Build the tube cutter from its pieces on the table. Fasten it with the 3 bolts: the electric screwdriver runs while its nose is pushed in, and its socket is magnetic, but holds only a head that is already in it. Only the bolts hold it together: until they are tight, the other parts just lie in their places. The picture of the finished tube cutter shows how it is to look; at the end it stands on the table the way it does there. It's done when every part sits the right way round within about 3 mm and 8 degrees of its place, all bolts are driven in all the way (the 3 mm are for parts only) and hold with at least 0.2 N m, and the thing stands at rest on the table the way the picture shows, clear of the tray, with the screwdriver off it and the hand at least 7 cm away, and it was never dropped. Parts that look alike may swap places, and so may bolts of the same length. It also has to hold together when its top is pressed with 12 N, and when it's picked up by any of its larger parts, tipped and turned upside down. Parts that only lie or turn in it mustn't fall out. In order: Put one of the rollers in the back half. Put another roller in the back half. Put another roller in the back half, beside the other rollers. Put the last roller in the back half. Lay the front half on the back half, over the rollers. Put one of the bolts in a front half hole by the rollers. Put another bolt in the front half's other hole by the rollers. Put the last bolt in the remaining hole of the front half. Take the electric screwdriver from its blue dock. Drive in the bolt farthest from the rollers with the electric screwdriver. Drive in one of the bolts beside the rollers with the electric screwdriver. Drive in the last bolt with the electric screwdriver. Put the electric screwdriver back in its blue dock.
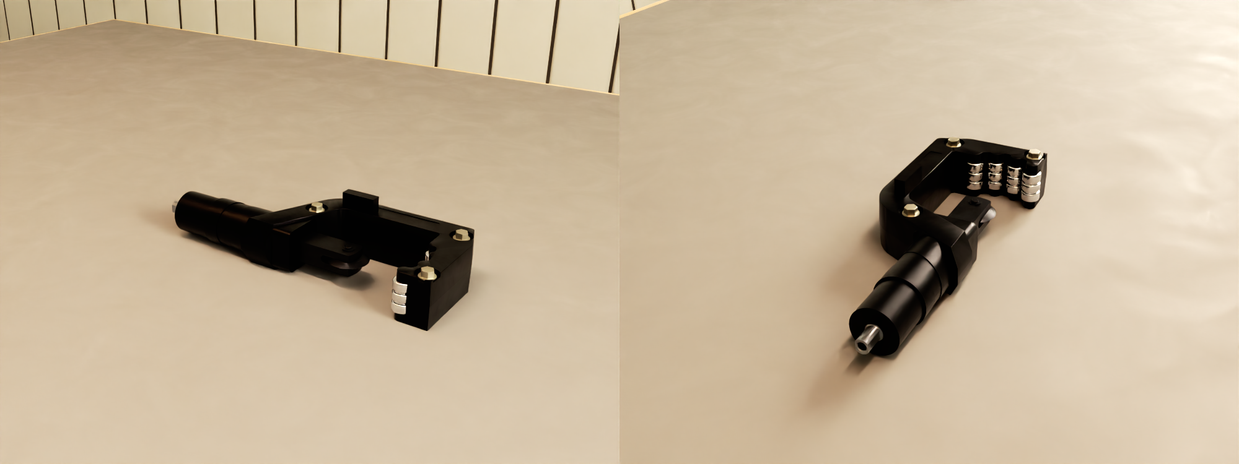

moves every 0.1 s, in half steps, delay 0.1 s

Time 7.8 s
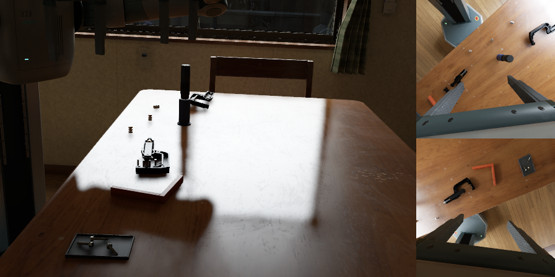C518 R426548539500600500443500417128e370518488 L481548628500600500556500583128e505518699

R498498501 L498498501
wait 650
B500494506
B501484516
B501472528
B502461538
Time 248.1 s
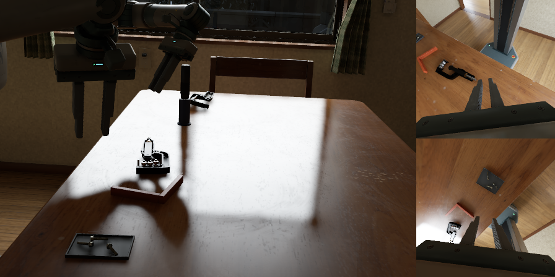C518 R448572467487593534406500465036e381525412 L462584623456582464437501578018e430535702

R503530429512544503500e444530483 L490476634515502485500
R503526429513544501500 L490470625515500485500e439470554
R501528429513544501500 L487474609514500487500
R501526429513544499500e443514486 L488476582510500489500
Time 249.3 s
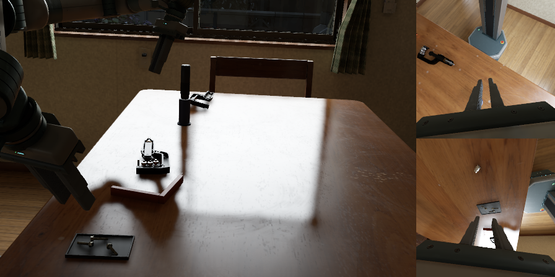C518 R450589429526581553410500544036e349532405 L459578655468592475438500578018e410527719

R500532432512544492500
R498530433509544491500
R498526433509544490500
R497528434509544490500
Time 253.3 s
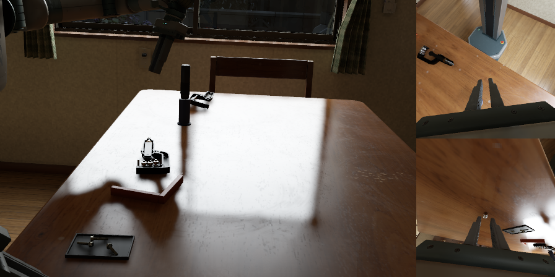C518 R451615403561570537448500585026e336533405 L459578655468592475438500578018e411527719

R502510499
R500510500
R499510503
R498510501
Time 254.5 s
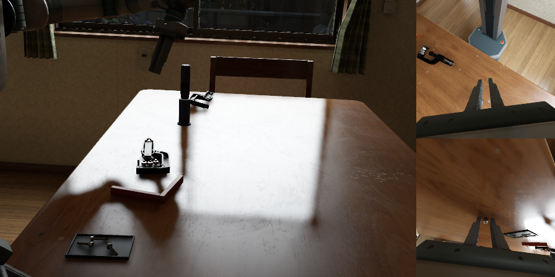C518 R451620403562570537449500586026e338534404 L459578655468592475438500578018e411527719

hold
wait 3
R499498503500500500474
hold
hold
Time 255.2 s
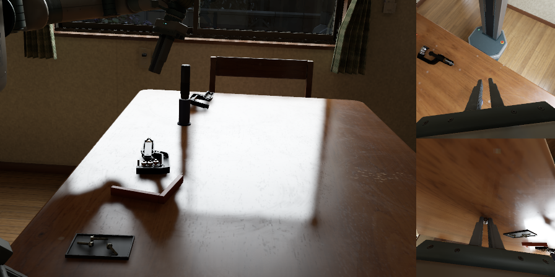C518 R451620403562570537449500586013e338534404 L459578655468592475438500578018e411527719

hold
R498494501
R498484501
R499468498
R499456498
R497456499
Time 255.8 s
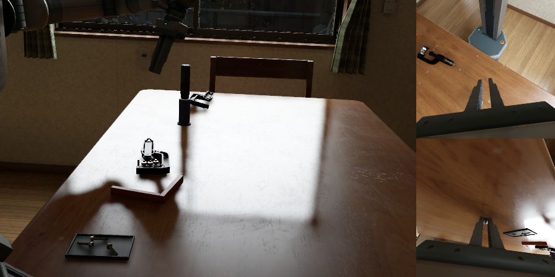C518 R451618403561570537449500586013e337534404 L459578655468592475438500578018e411527719

R498470501
R498486501
hold
hold
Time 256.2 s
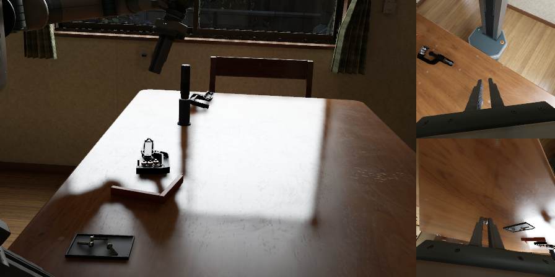C518 R451612402562570537449500586013e335533405 L459578655468592475438500578018e411527719

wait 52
R498492501
R498484501
R499470503
R502454504
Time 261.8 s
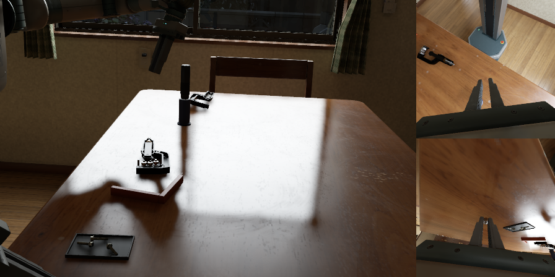C518 R451612402562570537449500586013e335533405 L459578655468592475438500578018e411527719

R501444513499496503500
R502444530494492507500
R502454554490486513500
R505466579485480520500
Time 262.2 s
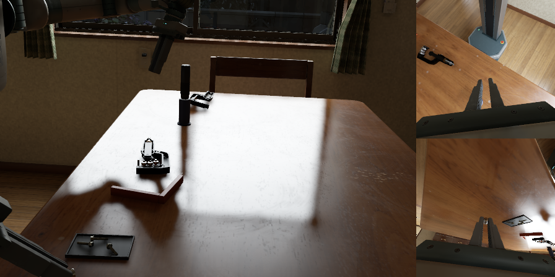C518 R451604404560571537447500585013e333532405 L459578655468592475438500578018e411527719

R506478596482474523500
R506484607478472525500
R506486611478472525500
R507488613476472524500
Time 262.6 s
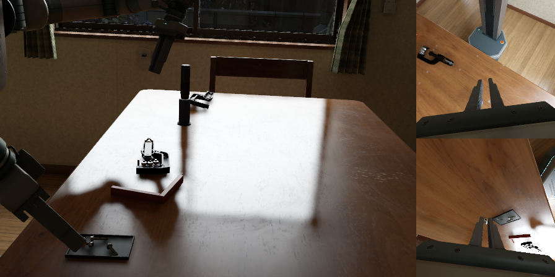C518 R453599420545582536436501577013e338532404 L459578655468592475438500578018e411527719

R507488613476470524500
R506488611473470523500
R503486610472472521500e606506512
R504486612471472519500
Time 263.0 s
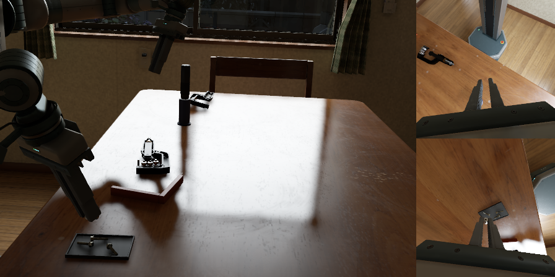C518 R454597440526592529423501564013e352534405 L459578655468592475438500578018e411527719

R506488611471472519500
R507490613471472518500e631500534
R506490611470472516500 Le504506498
R504492612469470514500
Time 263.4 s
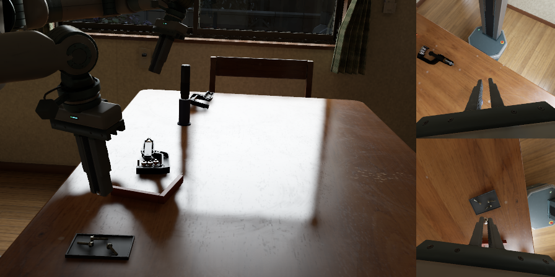C518 R455596459511598515413502549013e373535409 L459578655468592475438500578018e410526719

R502494608469472514500
R502498608468472512500e641494575
R502498608467472510500
R503502610467472508500
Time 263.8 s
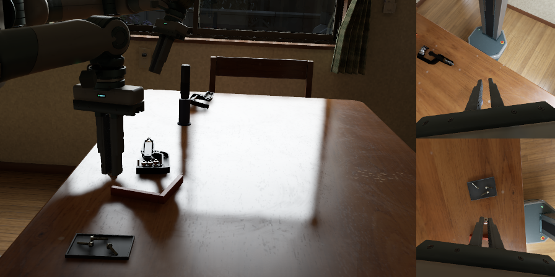C518 R456595479502600497406503533013e397533419 L459578656468592475438500578018e410527719

R507506613466472507500e636468614
R507506613468472506500e630438628 Le503500497
R506506611467472504500e619412644
R503510610466472502500e608420658 Le505510496
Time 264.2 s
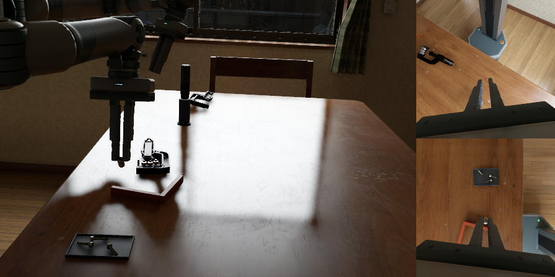C518 R457596499499597475401503515013e421528439 L459577656468592475438500578018e410526719

R502510608467472499500e596426672
R502508607467472499500e582430684
R502508607468472497500e569446688
R504510608467474495500e551454698
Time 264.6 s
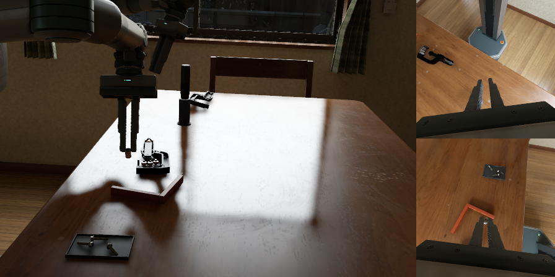C518 R458598519505589455400504497013e439514469 L459578656468592475438500578018e410527719

R506510607469474494500e537472696
R507514600471474493500
R505520585475478494500
R504532564482482493500
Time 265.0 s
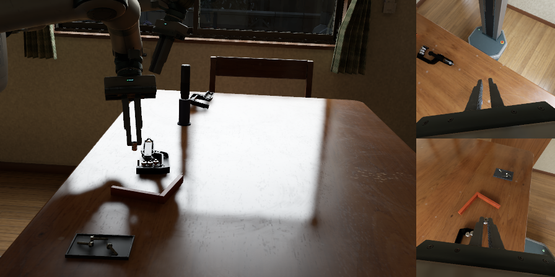C518 R459600538516578440402504480013e446508503 L459578656468592475438500578018e410527719

R504538542487488495500
R503536521
R501528508
hold
